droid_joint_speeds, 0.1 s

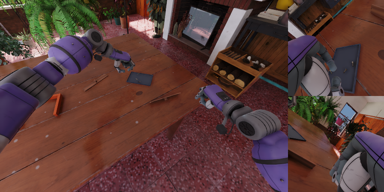R joints 40 42 -20 117 38 -35 6, 551 -148 77, 48 27 -84, 73 42 54, 0, tips 21 44 81, 17 48 125, 7 44 75, -10 40 66. L joints 92 38 -50 59 91 -66 -52, 655 225 77, 5 -7 -100, -54 84 -9, 5, tips 17 -33 107, 18 -62 108, 6 -44 74, -10 -40 66. Torso joints 361. Base. Head 13 50. Camera 181 17 475, 63 14 -77, 22 -97 0

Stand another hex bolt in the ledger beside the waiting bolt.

[0.05, 0.02, -0.04, -0.09, 0.07, 0.05, -0.04, 1.00, 0.000, 0.000, 0.000, 0.000, 0.000, 0.000, 0.000, 0.000, 0.000, 0.000, 0.000, 0.000, 0.04, -0.08, -0.02, -0.13, -0.02, -0.01, -0.04, 0.95, 0.000, 0.000, 0.000, 0.000, 0.000, 0.000, 0.000, 0.000, 0.000, 0.000, 0.000, 0.000, 0.000, 0.025, -0.016, 0.00, 0.00, 0.00]
